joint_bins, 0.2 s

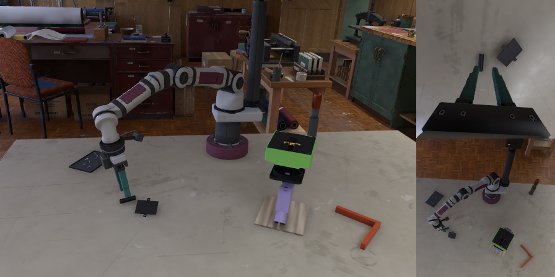R joints 48 71 40 -25 95 -10, 360 -382 53, -7 16 -99, 92 39 0, 31. Camera 1390 -289 674, -91 14 -40, 14 99 3

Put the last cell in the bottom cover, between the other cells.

132 134 121 127 132 125 99
